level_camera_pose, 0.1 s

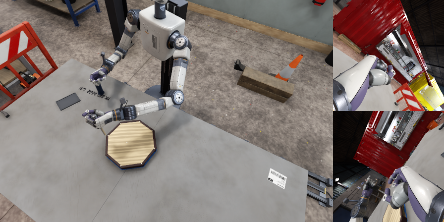R -380 809 725, 46 -20 -86, -88 -3 -47, 5, tips 18 32 107, 18 62 108, 6 44 74, -10 40 66, -21 39 59. L -371 724 433, -96 -9 27, 25 14 96, 0, tips 36 -63 103, 20 -36 70, 6 -34 70, -9 -31 65, -21 -29 64. Base. Camera 1048, 4 84 54, 100 -5 0
R405702431546480414412497453005t500500500i500500500m500500500r500500500l500500500 L407681358404491527525514596000t500500500i500500500m500500500r500500500l500500500 B500500500

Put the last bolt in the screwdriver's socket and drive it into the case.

Rm500500499l499500499 L408686346402492517515515598000t499497499i500492486m499488490r499489489l500488483
